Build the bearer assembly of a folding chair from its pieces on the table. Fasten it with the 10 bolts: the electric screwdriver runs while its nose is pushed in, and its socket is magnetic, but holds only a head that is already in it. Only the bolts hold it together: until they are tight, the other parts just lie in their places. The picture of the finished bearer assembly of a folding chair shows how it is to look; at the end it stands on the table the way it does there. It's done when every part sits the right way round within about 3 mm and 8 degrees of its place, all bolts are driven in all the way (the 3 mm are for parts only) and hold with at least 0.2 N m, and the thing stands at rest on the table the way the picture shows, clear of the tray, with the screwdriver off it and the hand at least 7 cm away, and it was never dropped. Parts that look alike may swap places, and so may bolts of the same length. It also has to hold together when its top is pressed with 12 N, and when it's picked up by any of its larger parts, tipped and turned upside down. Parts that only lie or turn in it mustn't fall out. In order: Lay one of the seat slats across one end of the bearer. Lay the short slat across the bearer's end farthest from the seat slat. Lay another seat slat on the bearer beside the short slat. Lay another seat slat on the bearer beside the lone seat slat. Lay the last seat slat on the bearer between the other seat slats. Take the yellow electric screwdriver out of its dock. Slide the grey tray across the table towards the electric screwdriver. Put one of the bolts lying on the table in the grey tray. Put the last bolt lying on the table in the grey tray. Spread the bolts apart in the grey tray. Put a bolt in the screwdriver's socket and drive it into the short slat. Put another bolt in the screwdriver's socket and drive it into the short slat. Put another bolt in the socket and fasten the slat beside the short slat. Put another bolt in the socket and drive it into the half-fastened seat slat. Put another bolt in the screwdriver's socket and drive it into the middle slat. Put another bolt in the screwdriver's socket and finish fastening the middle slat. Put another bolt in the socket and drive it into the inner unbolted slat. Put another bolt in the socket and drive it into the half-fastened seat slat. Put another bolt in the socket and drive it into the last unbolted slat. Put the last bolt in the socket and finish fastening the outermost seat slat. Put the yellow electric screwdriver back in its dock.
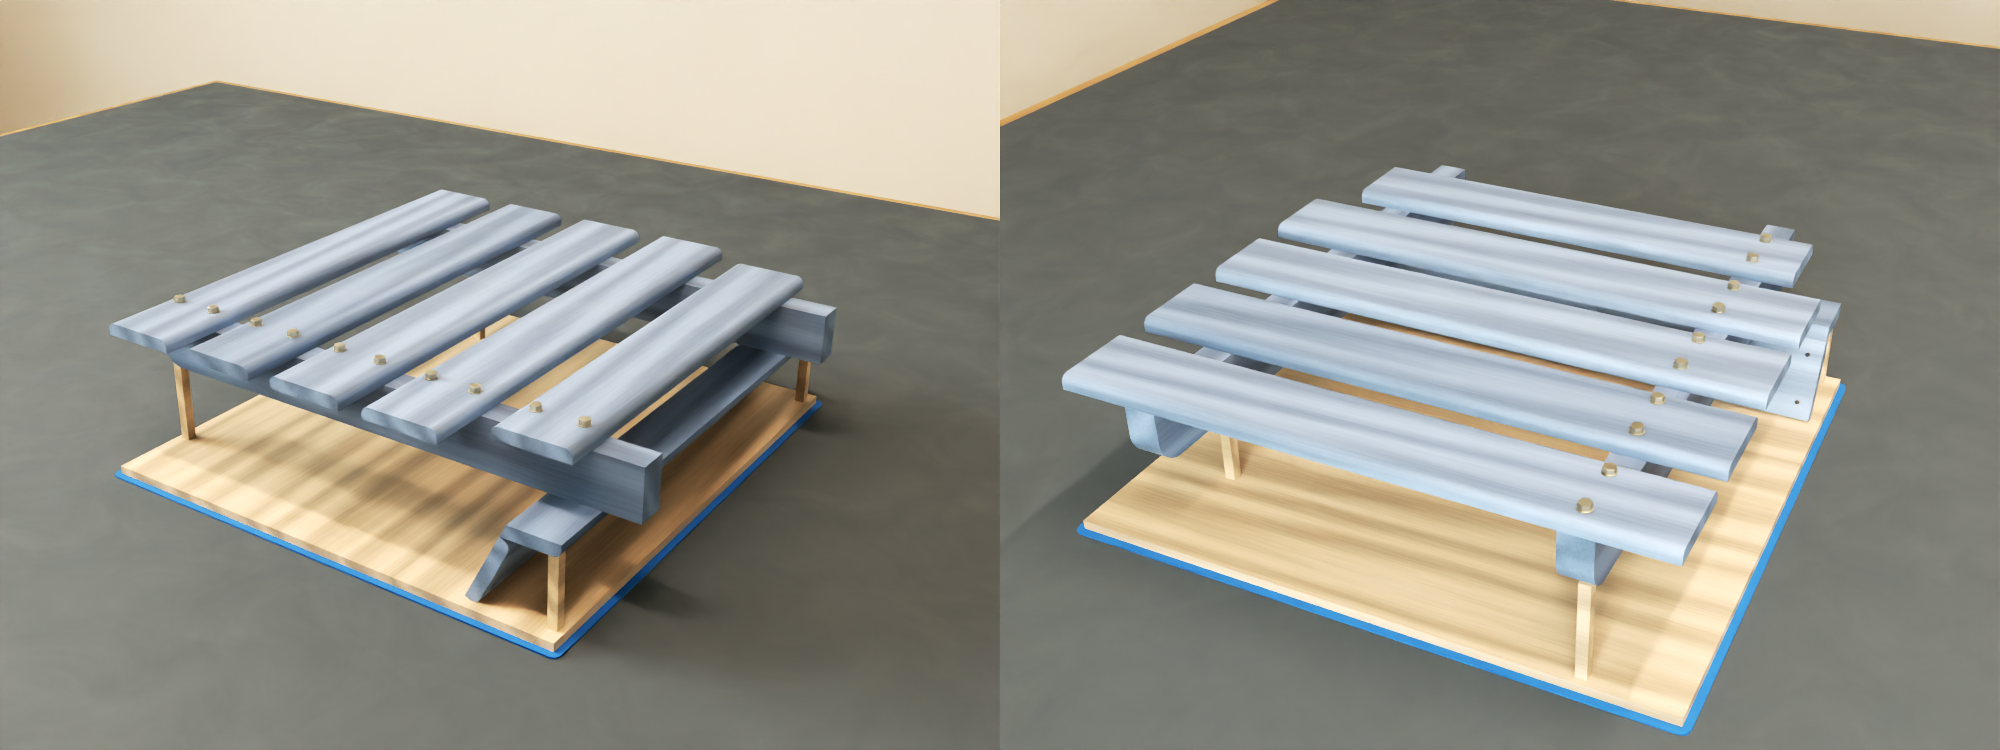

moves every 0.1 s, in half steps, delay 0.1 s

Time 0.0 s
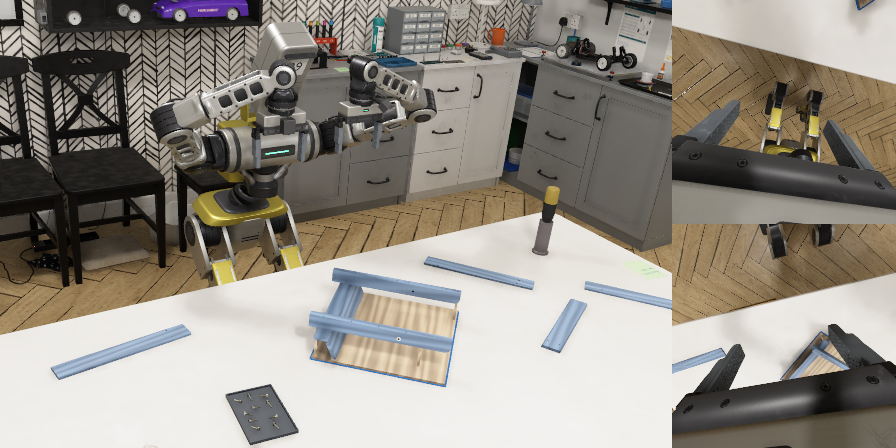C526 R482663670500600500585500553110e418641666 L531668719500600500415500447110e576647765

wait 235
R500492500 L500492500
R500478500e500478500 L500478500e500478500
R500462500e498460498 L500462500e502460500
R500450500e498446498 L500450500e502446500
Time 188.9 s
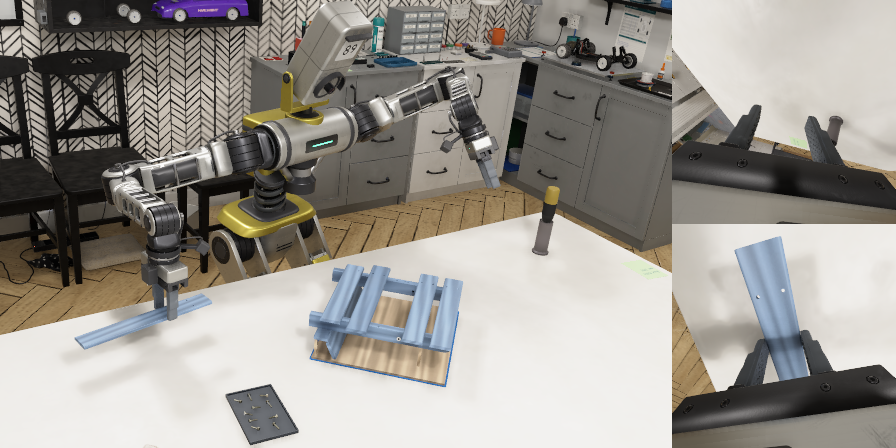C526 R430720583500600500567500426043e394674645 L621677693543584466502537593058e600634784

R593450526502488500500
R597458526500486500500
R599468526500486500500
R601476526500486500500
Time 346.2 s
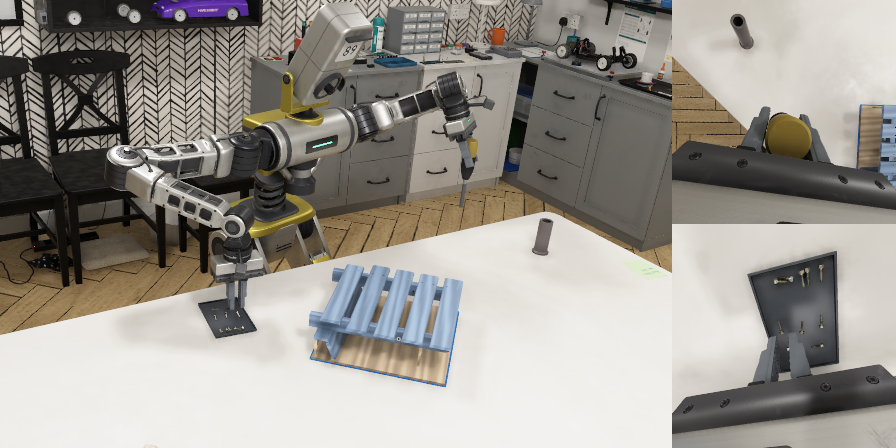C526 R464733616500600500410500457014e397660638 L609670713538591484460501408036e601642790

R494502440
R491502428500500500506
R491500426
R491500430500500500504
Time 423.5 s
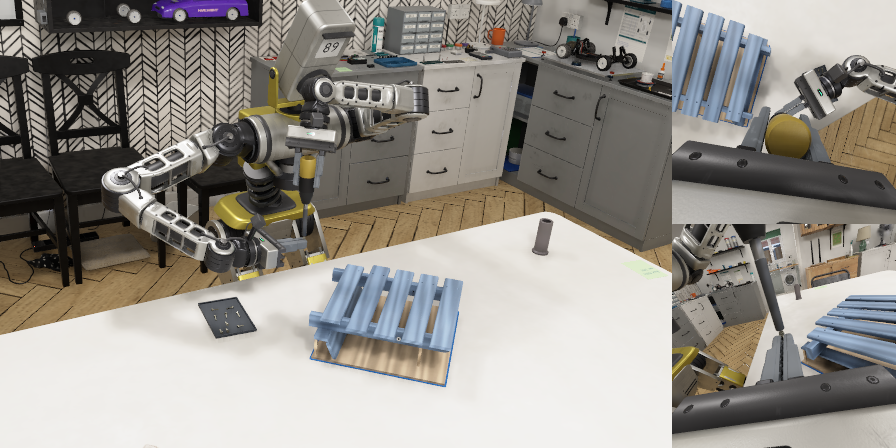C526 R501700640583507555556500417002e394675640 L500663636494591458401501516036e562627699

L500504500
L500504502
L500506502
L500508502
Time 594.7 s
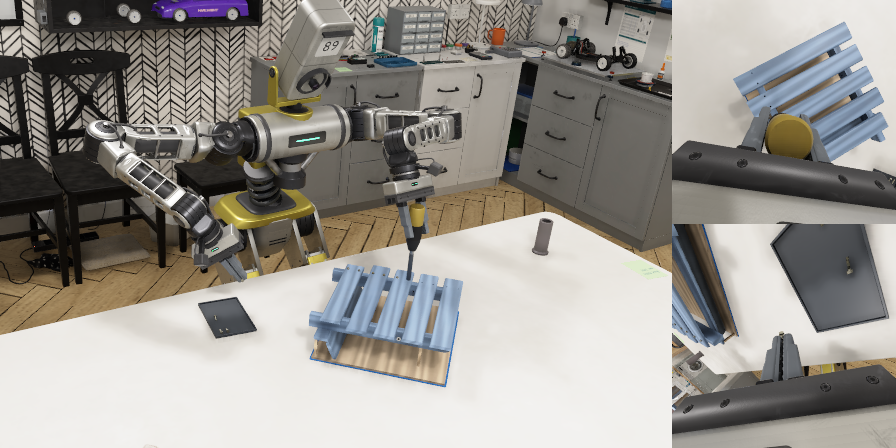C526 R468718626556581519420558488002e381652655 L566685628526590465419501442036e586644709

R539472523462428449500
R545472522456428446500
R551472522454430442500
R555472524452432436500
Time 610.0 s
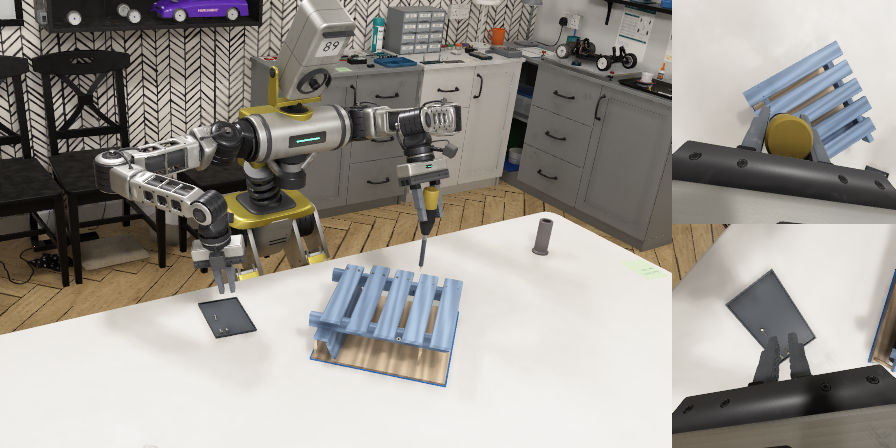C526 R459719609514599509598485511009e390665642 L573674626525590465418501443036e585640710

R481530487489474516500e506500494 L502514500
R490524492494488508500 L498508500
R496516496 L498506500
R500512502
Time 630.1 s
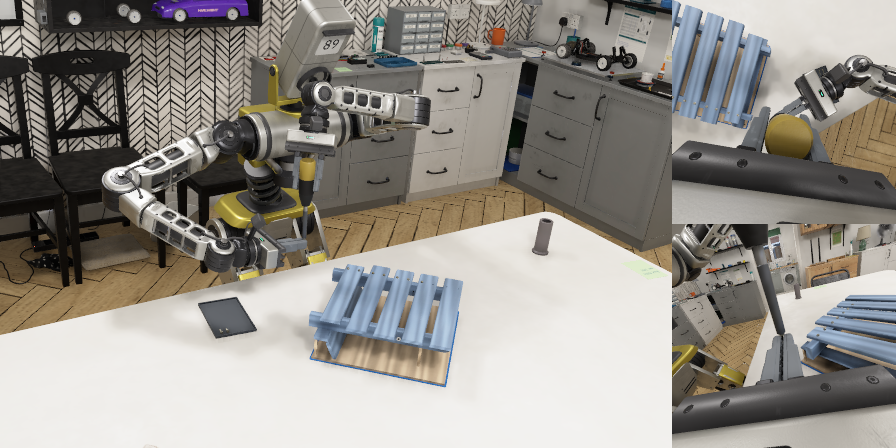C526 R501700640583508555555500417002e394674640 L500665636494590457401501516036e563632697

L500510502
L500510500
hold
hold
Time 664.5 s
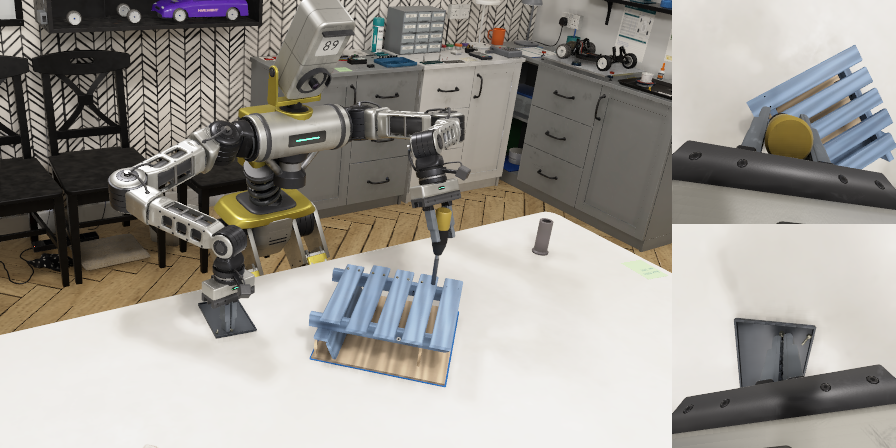C526 R462737599500600500428500431002e400672635 L580684624526590465419500441036e589645712

R500482500 L500492498
R504464502502496498500 L500486500
R514450511508482490500 L500474500
R525446525513464477500 L496462502
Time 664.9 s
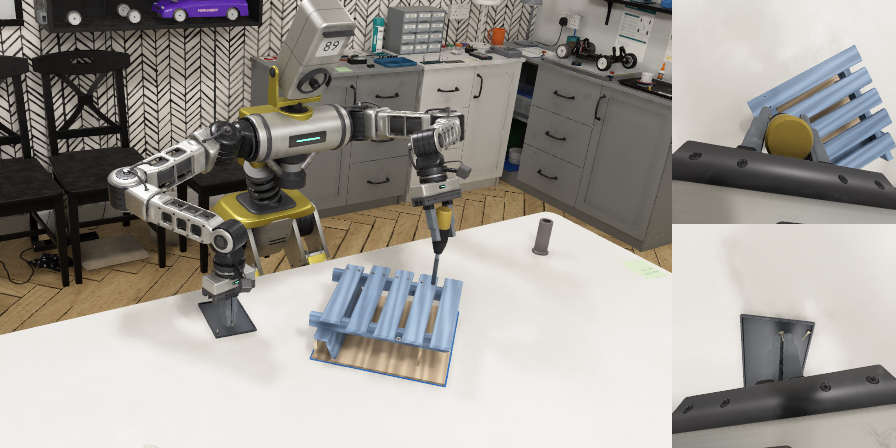C526 R462733600501600502430502429002e399671635 L580683624526590466419501441036e588645711

R540452541517444461500 L484462505500504500500
R554458552516430447500 L468462503500510500500
R556462558512428440500 L438462506500518498500
R556464558507432434500 L412468511500524498500
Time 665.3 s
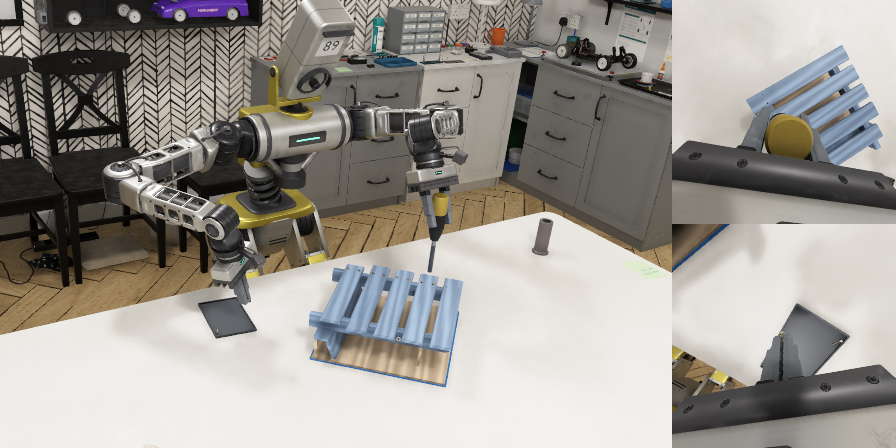C526 R472722609527595518471526408002e396669637 L576675625524590464416501445036e587641711

R556464558505440430500 L400472514500526500500
R556462556503448430500 L398476514500528502500
R556462556501458430500 L398478512500530502500
R554460556503468430500e494498506 L396476512500530500500
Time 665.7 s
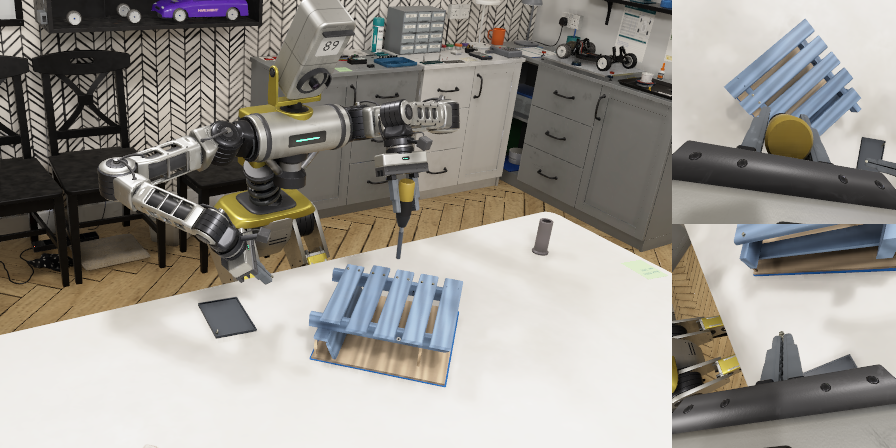C526 R482715620554575537520531407002e393668640 L557670627518590460408501460036e584637709

R552460554505476430500 L398478514500528500500
R550460552507484434500 L399478516500528500500
R546464548508488440500 L399480516500530500500
R538464541506492448500 L396476514500530500500
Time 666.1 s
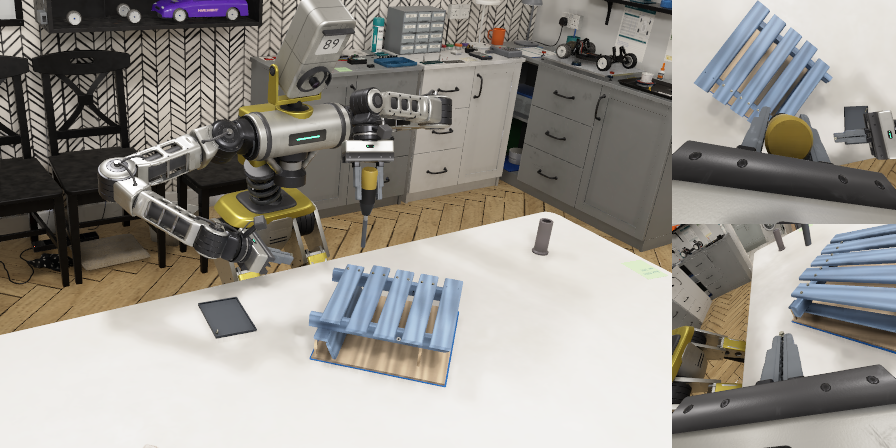C526 R495706632578536552550514415002e392669641 L533665630508590457401501484036e578634705

R529472533506496460500 L396478514500528500500
R521480523505498470500 L400478514500528500500
R515488515503498480500 L408484513500526500500
R508494510502498488500 L422490513500522502500
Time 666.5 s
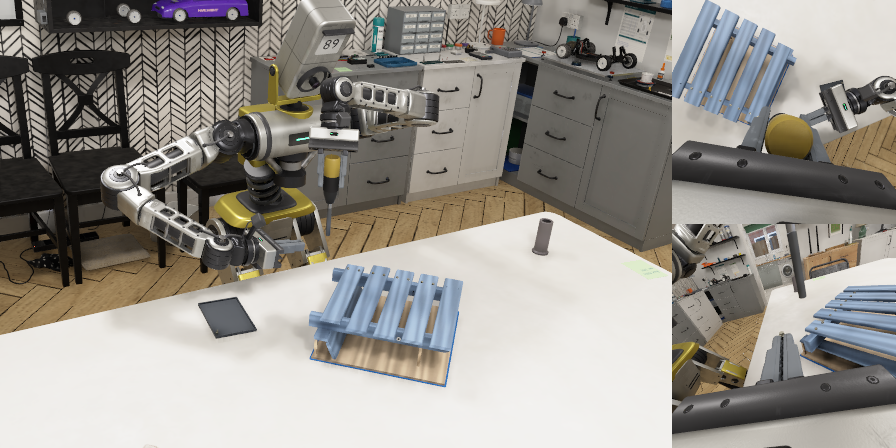C526 R500701638583513555555503417002e393673641 L514661633500590457400501502036e568631700

R504496506500500494500 L442500508498516502500
R502498504500500496500 L462508505498512500500
L480512505500506500500
L494512502
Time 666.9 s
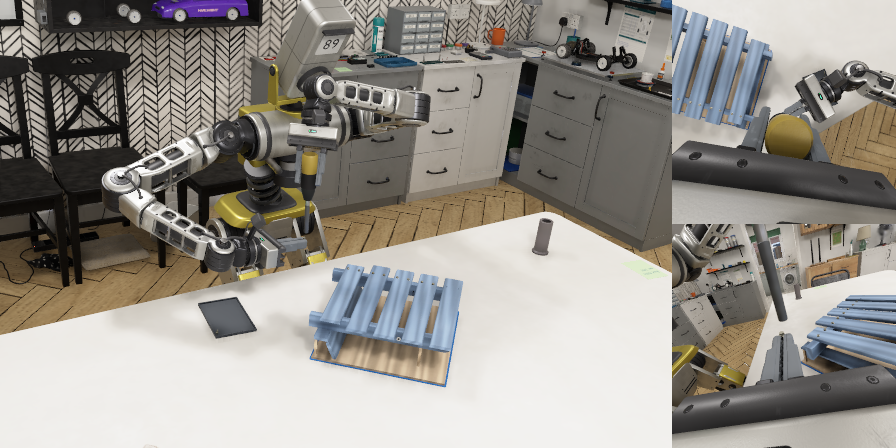C526 R501700640583507555556500417002e394675640 L500661635494590456401501516036e562630697

L500510500
R500498500 L500506500
L500502500
hold
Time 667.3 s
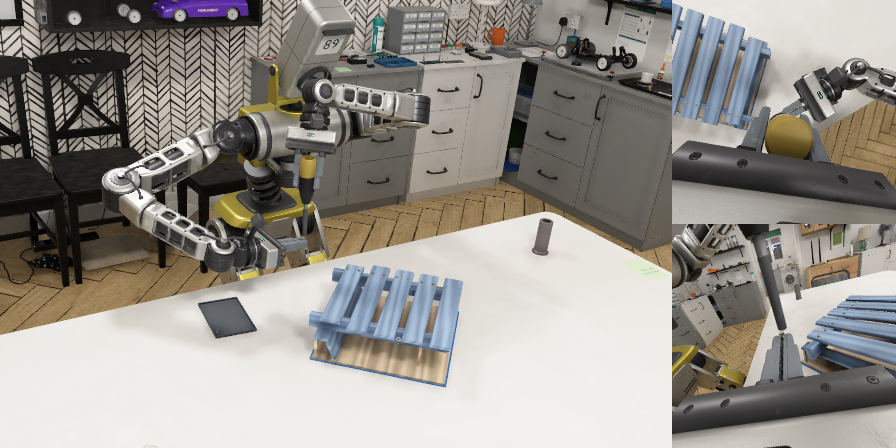C526 R501700640583508555556500417002e394675640 L500663635494590457401501516036e562631697

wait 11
L500498504
L500500506
L500502506
hold
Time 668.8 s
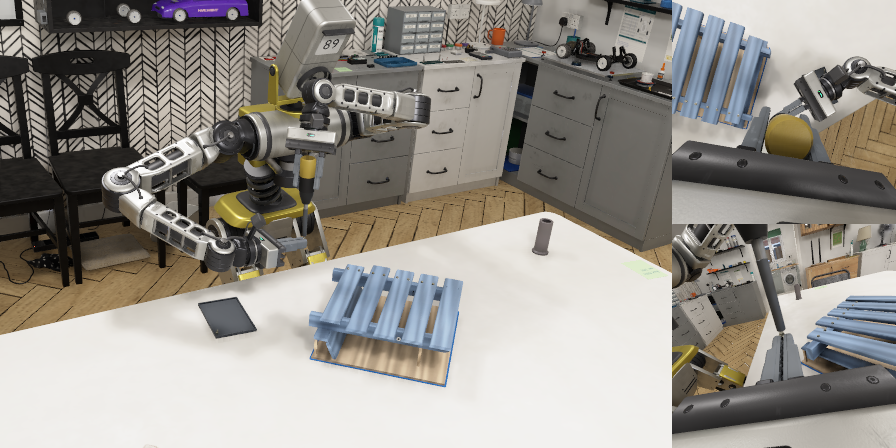C526 R501700640583508555556500417002e394675640 L500664636494590457401501516036e563631697

L500502502
L500504500
L500506500
L500504500
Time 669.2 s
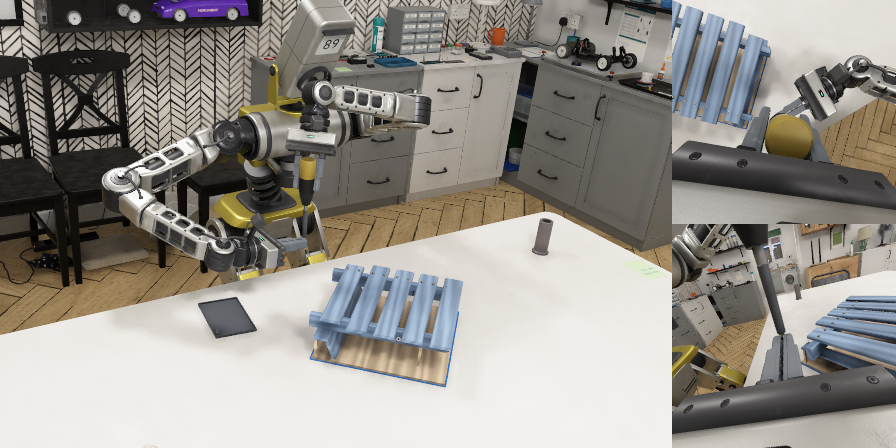C526 R501700640583508555556500417002e394675640 L500665636494590457401501516036e563632697

L500506500
L500508500
L500510500
L500510500
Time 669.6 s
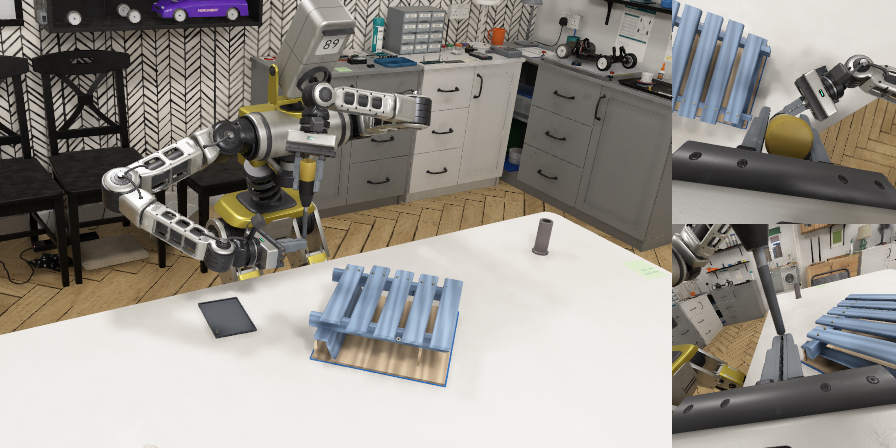C526 R501700640583508555556500417002e394675640 L500666636494590457401501516036e563632697

hold
L500508500
hold
hold
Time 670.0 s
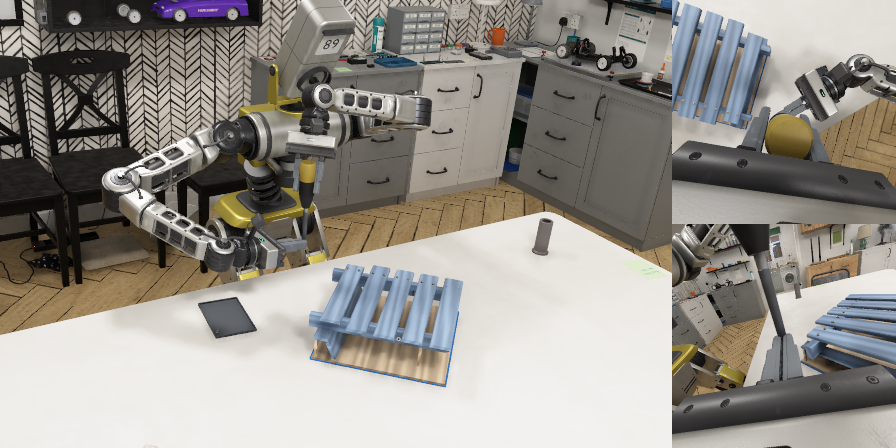C526 R501700640583508555556500417001e394675640 L500666636494590457401501516036e563633697

hold
hold
L500502500
L500498500
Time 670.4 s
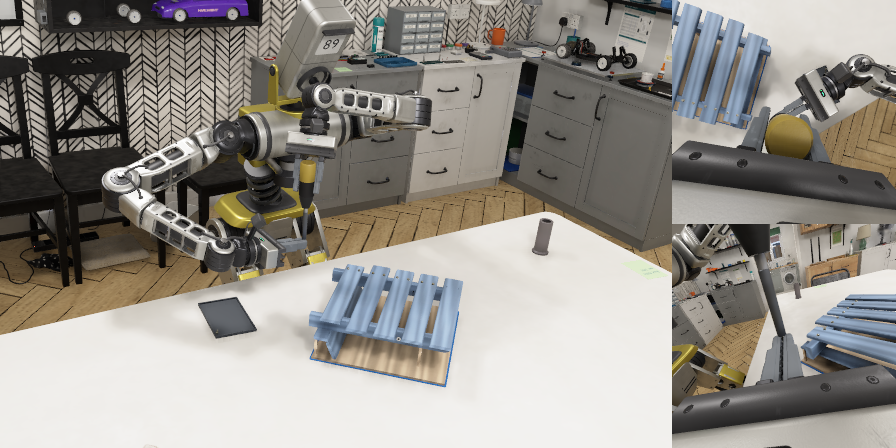C526 R501700640583508555555500417002e394675640 L500666636494590457401501516036e564633697

L500498500
L500498500
hold
hold
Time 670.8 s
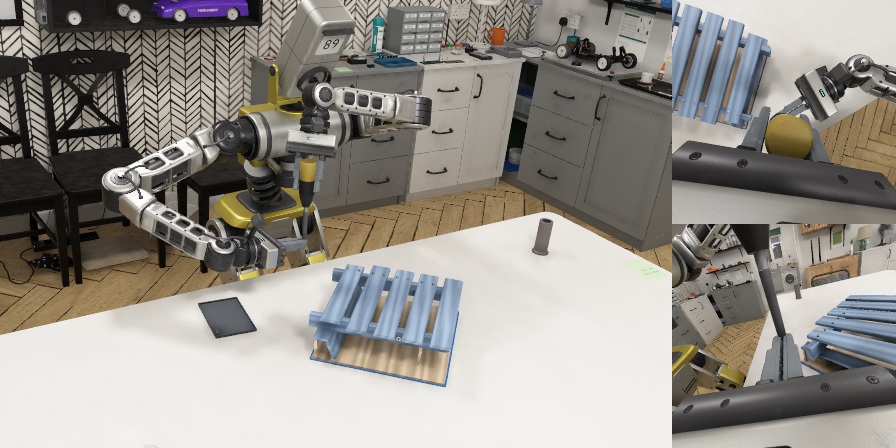C526 R501700640583508555556500417002e394675640 L500666636494590457401501516036e563632697

R500500500
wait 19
R500500500500500500514
R500500500500500500510 L500498500
hold
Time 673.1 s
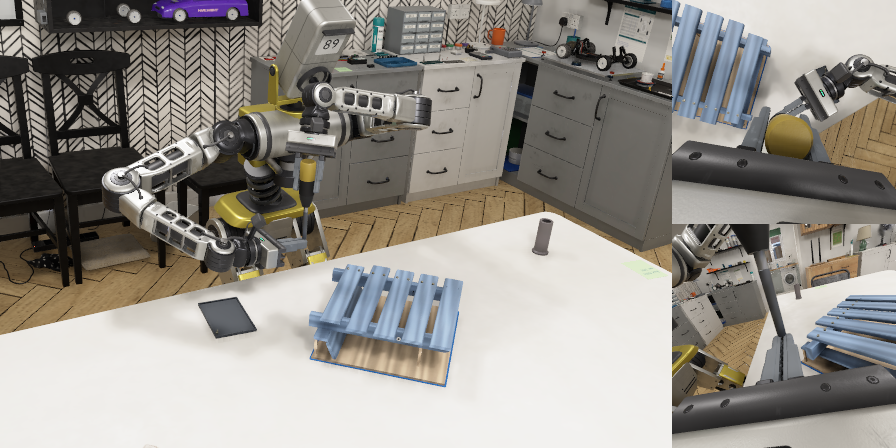C526 R501700640583508555556500417002e394675640 L500666636494590457401501516036e563632697

hold
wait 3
L500496502
R496500498 L500492502
R484500491 L504480500
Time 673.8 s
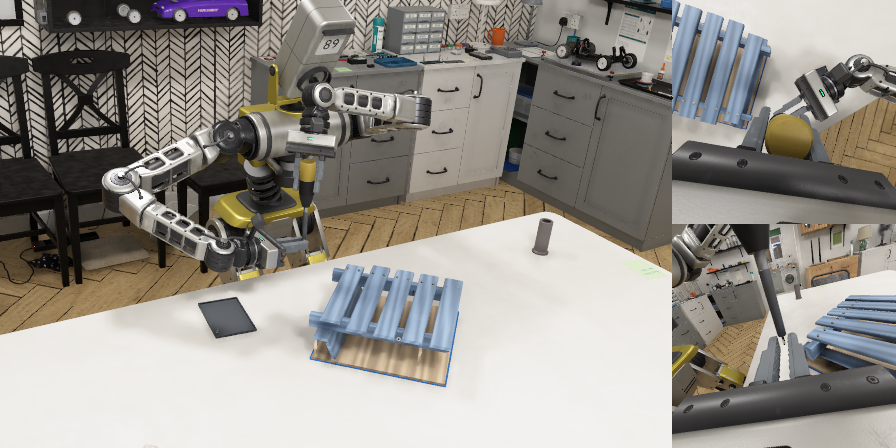C526 R501700639583508555556500417012e394675640 L500666636494590457401501516036e563632697

R471500481500500502500 L516472497500496500500
R463504471500500510500 L542476494500490500500
R457510466503502522500 L568486489500482500500
R452518460501504538500 L586496487500478500500
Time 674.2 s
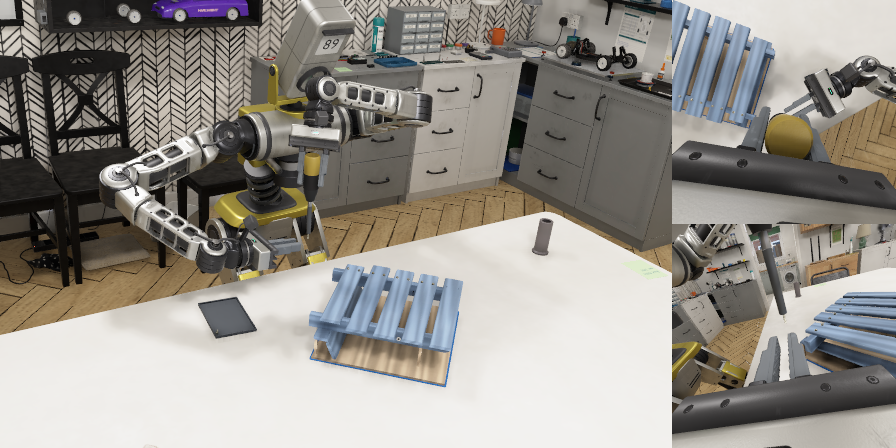C526 R496700636583510555555502417012e392672641 L504661635495590457401501513036e565630698

R450524456502508552500 L594504486500476500500
R450528454502512564500 L600510486500476500500
R452530454505518570503 L601512484500474500500
R452530456509526572500 L599512484500474500500
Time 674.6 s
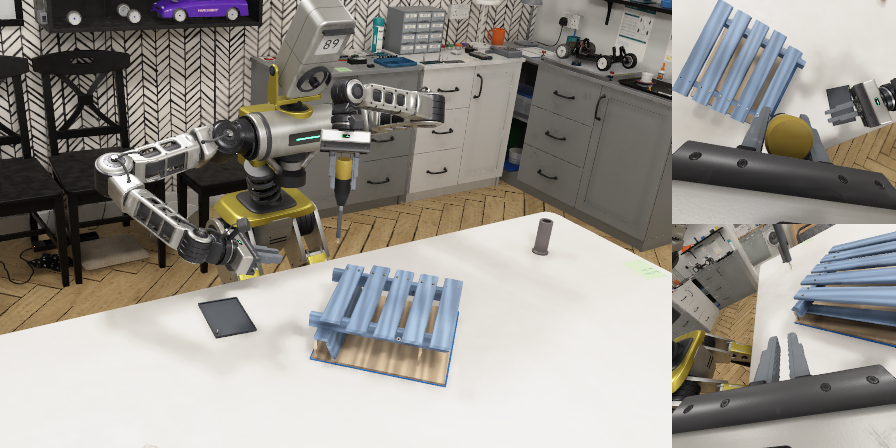C526 R485705627577538551547522414012e389666643 L523662632502590456400500496036e574632703

R452530456511536574495 L597512484500474500500
R454530456513546576500 L597514484500476498500
R458528458513554574500 L596514486500476498500
R458526460513562570500 L592512487500476500500
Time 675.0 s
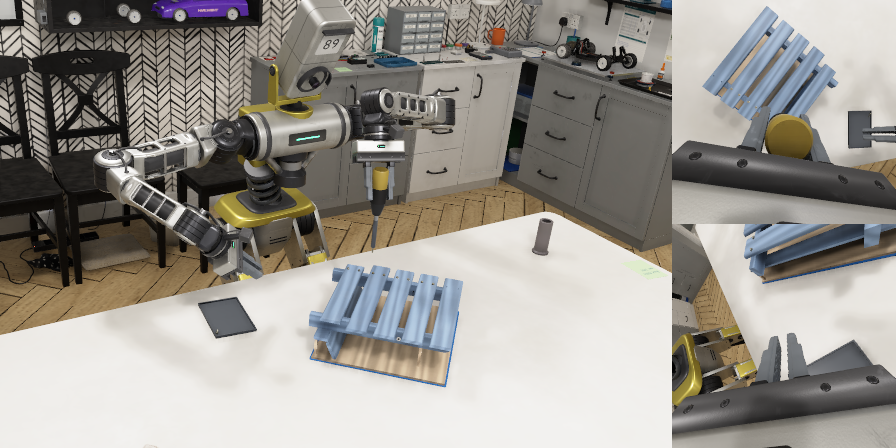C526 R475711617558571539506544410010e389664643 L544665629511590458403501477036e581635708

R459522462510570566500 L592512487500476500500
R461520461508576560500 L592510487500476500500
R463518463504580554500 L590512487500476500500
R463520465500582550500 L590510487500478500500
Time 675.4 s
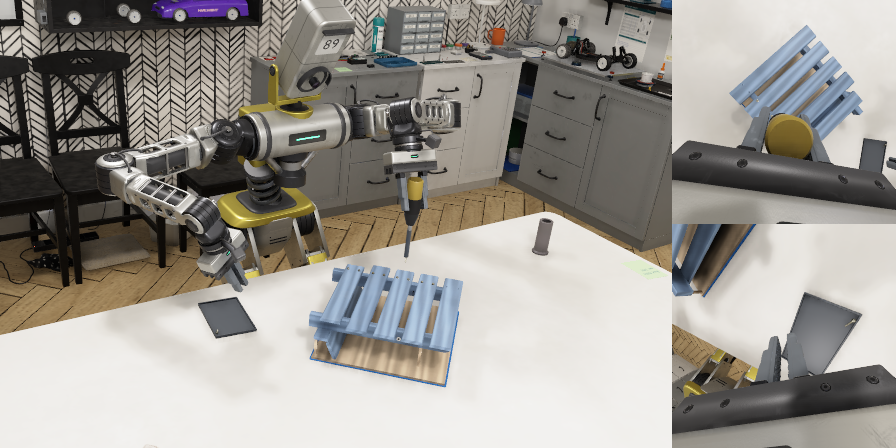C526 R467716609534591523444539427010e391665641 L564668626518590460408501460036e585637710

R465520467496580544500 L586512487500478498500
R467520469491576538500 L576516489498480498500
R471522473489566530500 L560520492498484500500
R479524481491548522500 L544520496500488500500
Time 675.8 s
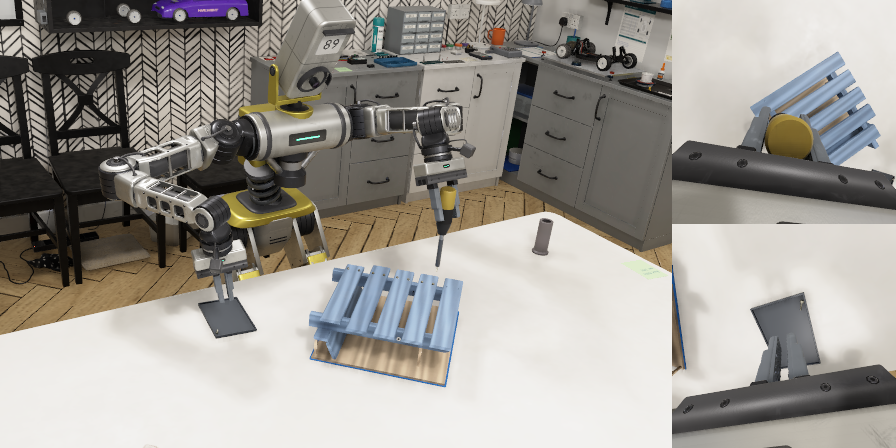C526 R459721602511599507405512473010e394667639 L582672623524590464416501446036e587640711

R488526488493530514500 L526520497
R494524494496514506500e504498498 L510516498500498500500
R498516498 L502512500
R500510500 L498506502
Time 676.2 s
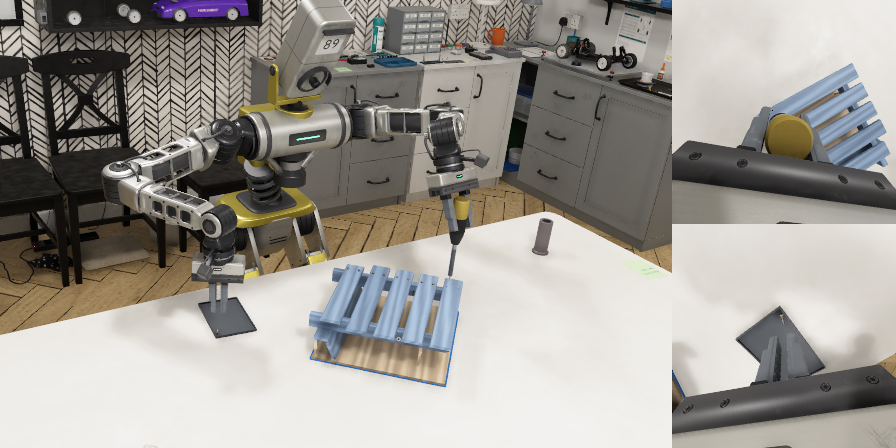C526 R456726599500600501400500497010e396669638 L589676622526590465419501441036e587642711

R500508502500500500500 L498506502
hold
hold
hold
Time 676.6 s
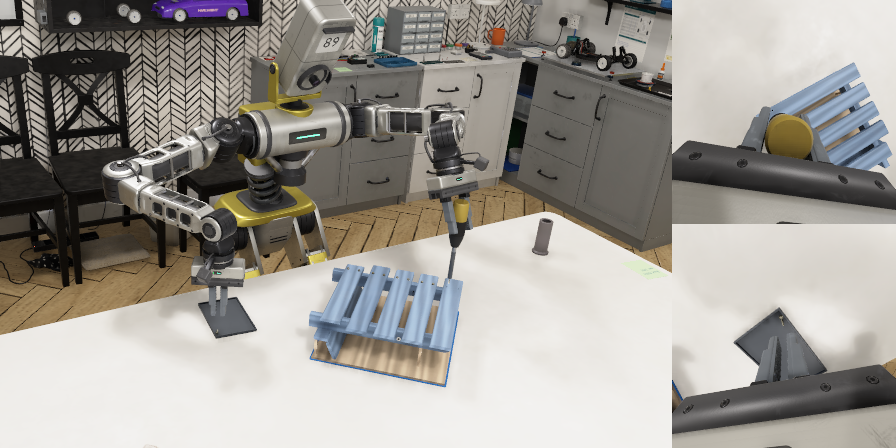C526 R456727599500600501400500497010e396668638 L589678622526590465419501441036e588642711

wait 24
L498502500
L496510502
L496516502
L500516502
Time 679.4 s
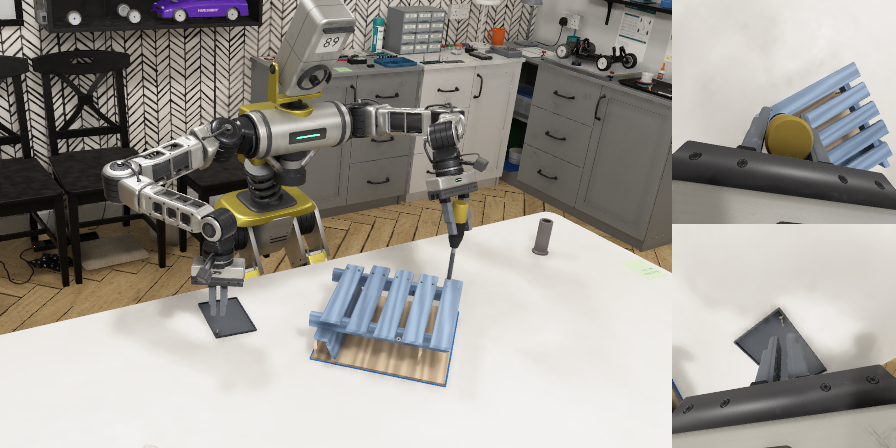C526 R456727599500600501400500497010e396668638 L588679622526590465419500441036e588642711

L500512502
L500512502
L500512500
L500512500
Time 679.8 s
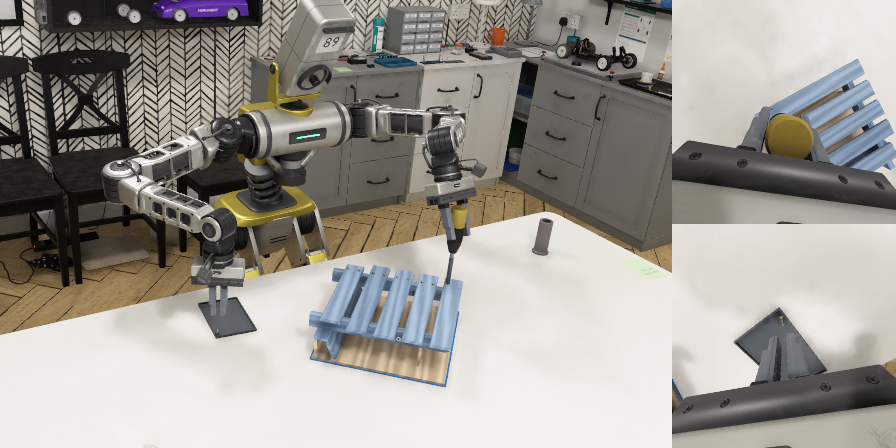C526 R456727599500600501400500497010e396668638 L588682622526590465419500441036e589644712

L500514500
L500514500
L502512500
L502514500
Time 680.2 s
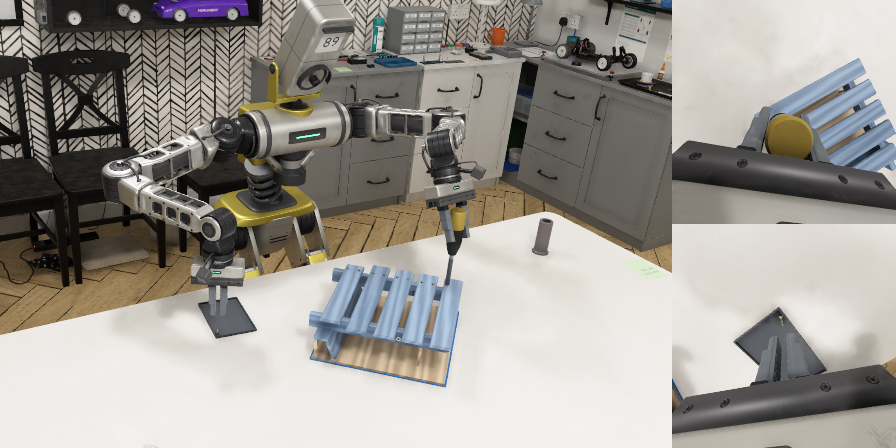C526 R456727599500600501400500497010e396668638 L588683622526590465419500441036e589645712

hold
hold
L502514500
hold
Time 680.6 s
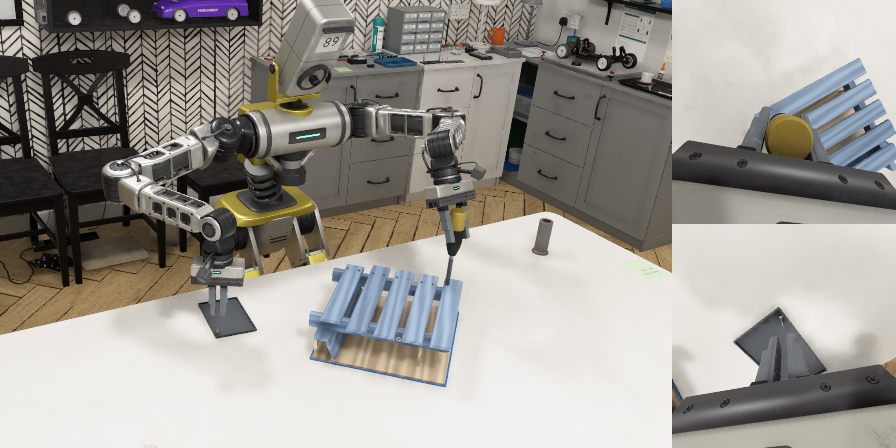C526 R456727599500600501400500497010e396668638 L588683622526590465419500441036e589645712

L502514500
hold
hold
hold
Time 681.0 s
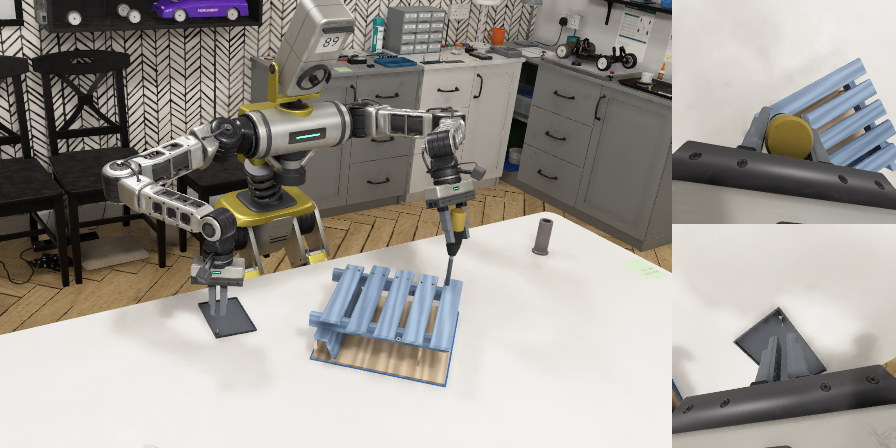C526 R456727599500600501400500497010e396668638 L588684622526590465419500441036e589645712

hold
L502514500
hold
hold
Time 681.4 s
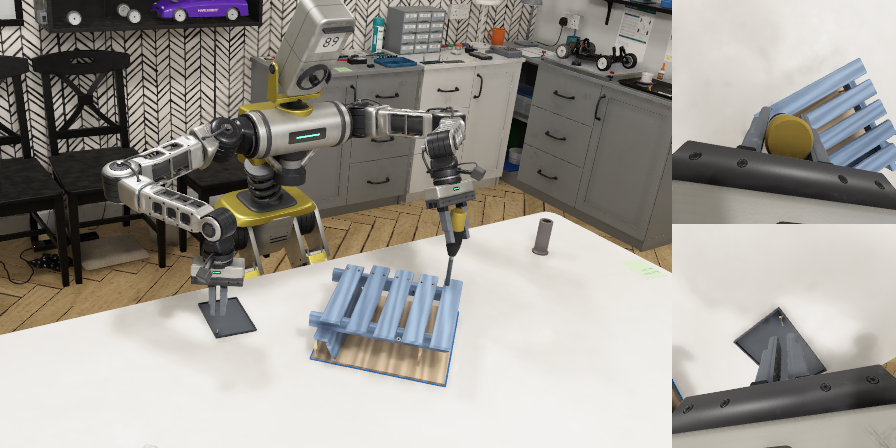C526 R456727599500600501400500497010e396668638 L588684622526590464419500441036e589645712

L502514500
hold
hold
L502516500
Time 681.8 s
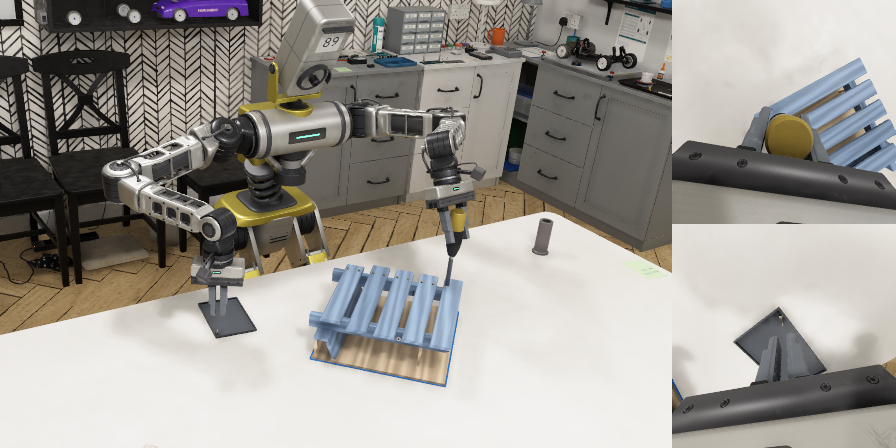C526 R456727599500600501400500497010e396668638 L588684623526590464419500441036e589645712

hold
hold
hold
hold
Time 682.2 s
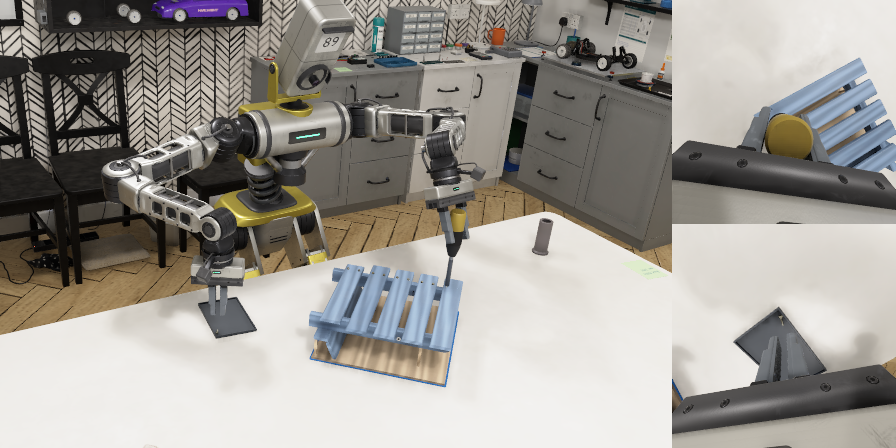C526 R456727599500600501400500497010e396668638 L588684623526590464419500441036e590645712

hold
hold
hold
hold
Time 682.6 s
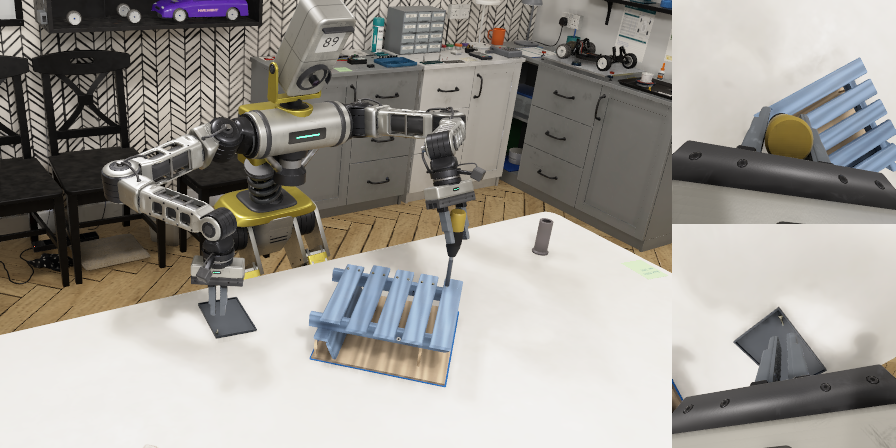C526 R456727599500600501400500497010e396668638 L588684623526590464419500441036e590645712

L502516498
hold
hold
hold
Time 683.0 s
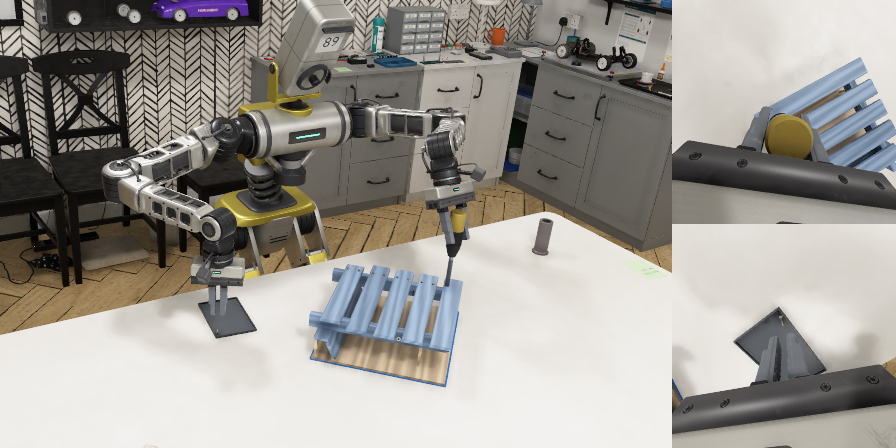C526 R456727599500600501400500497010e396668638 L588684622526590465419500441036e589645712

L502514500
hold
L502516500
hold
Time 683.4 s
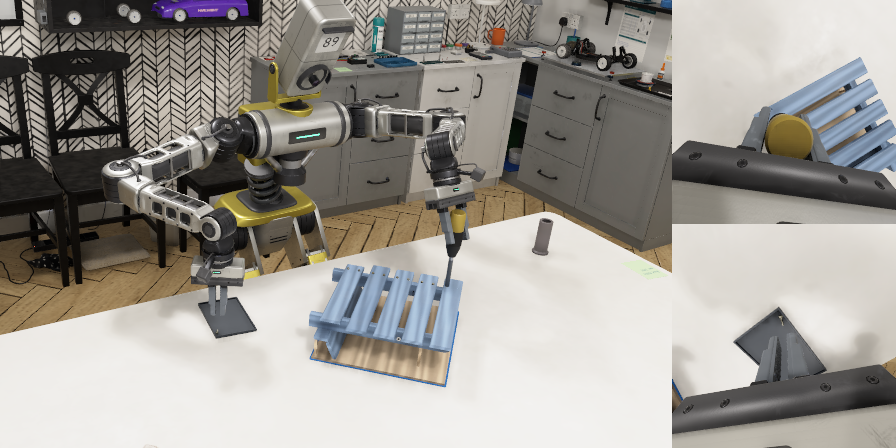C526 R456727599500600501400500497010e396668638 L588684622526590465419500441036e589645712

hold
hold
hold
hold
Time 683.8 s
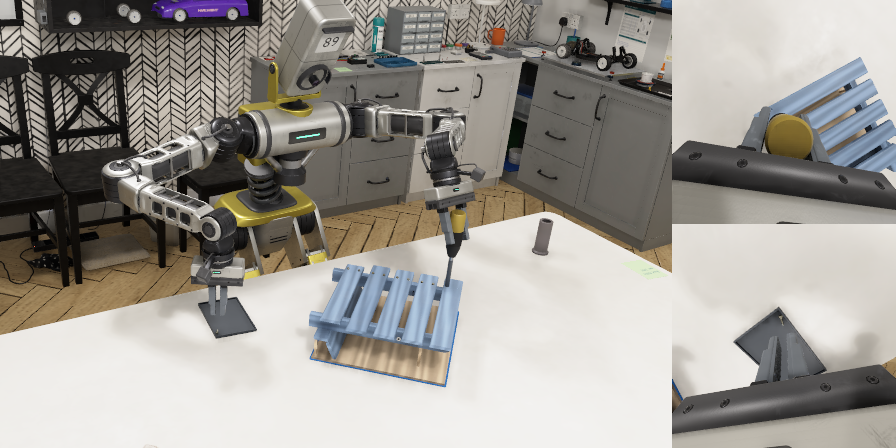C526 R456727599500600501400500497010e396668638 L588684622526590464419500441036e590645712

hold
hold
hold
hold
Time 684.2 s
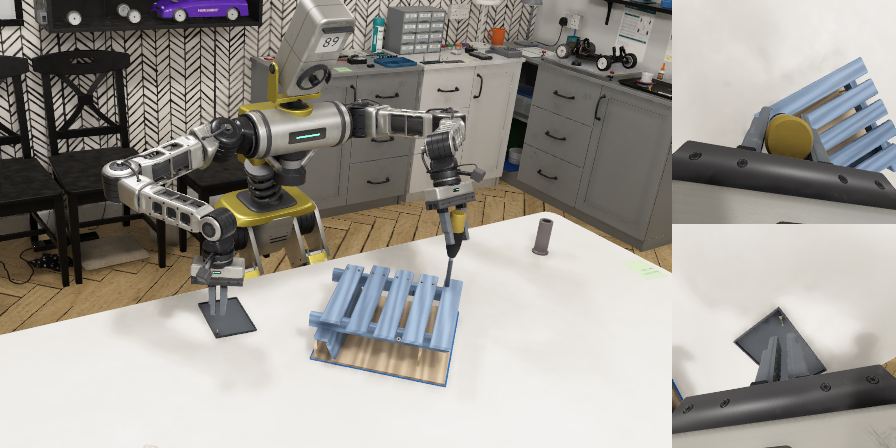C526 R456727599500600501400500497010e396668638 L588685622526590464419500441036e590645712

L502516500
hold
hold
hold
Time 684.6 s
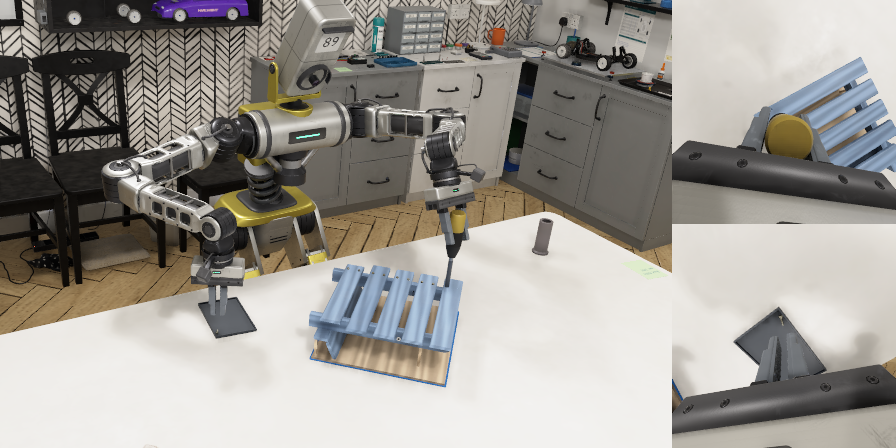C526 R456727599500600501400500497010e396668638 L588685623526590464419500441036e590645712

hold
hold
hold
hold
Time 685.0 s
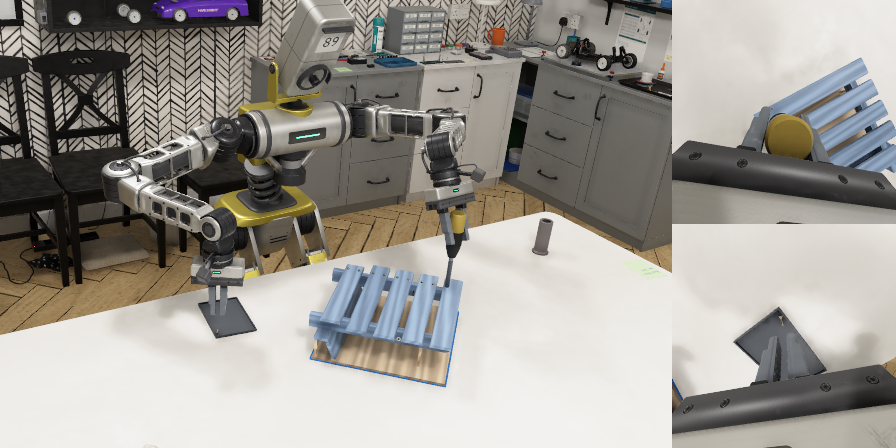C526 R456727599500600501400500497010e396668638 L588685623526590465420500440036e590645712

hold
hold
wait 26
R500506496
R502520488
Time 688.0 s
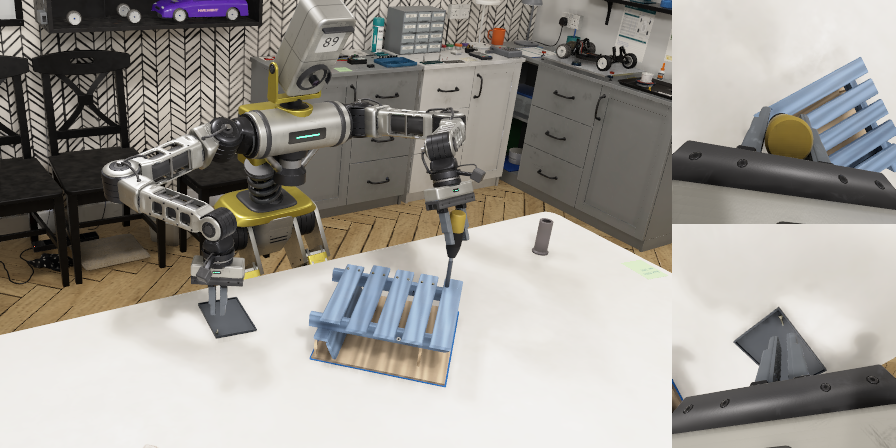C526 R456727599500600501400500497010e396668638 L588685623526590464419500441036e590646712

R501532484
R501534484500498500500
R502530488
R502522492
